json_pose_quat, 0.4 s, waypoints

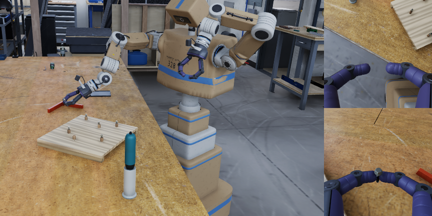R 690 -223 845, 83 -30 -48, -34 -94 0, 2, tips 0 -10 130, 0 9 130. L 427 319 1059, 53 0 -85, 0 -100 0, 23, tips 0 20 130, 0 -19 131. Base. Camera 1475 1215 1440, -67 -65 -35, -71 70 5
{"right": {"position": [0.690, -0.223, 0.845], "rotation": [0.087, 0.847, -0.149, 0.503], "gripper": 0.002, "thumb": [0.000, -0.010, 0.130], "index": [0.000, 0.009, 0.130]}, "left": {"position": [0.427, 0.319, 1.059], "rotation": [0.001, -0.961, 0.000, -0.277], "gripper": 0.023, "thumb": [0.000, 0.020, 0.130], "index": [0.000, -0.019, 0.131]}, "base": [0.000, 0.000, 0.000]}

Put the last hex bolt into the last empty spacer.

{"right": {"position": [0.691, -0.220, 0.845], "rotation": [0.089, 0.847, -0.149, 0.503], "gripper": 0.000, "thumb": [0.000, -0.009, 0.129], "index": [0.000, 0.008, 0.130]}, "left": {"position": [0.429, 0.322, 1.057], "rotation": [-0.001, -0.961, -0.001, -0.276]}, "base": [0.052, 0.080, 0.083]}
